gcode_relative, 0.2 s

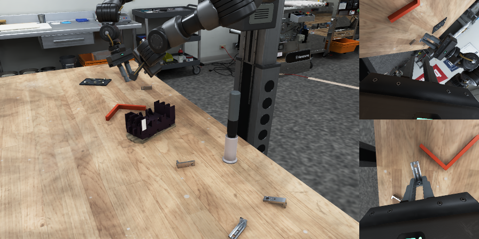R 521 -99 117, -24 27 -93, 94 30 -16, 17. L 505 60 205, -16 -85 -50, 44 -52 74, 24. Base. Camera 889 1140 540, -40 -80 -44, -89 45 -1

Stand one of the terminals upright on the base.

T1 G91 G1 X-9.3 Y31.7 Z22.8 A2.9 B7.6 C-6.7 S0.0
T2 G91 G1 X-0.6 Y-9.0 Z-7.0 A-1.1 B0.4 C-0.5 S23.6
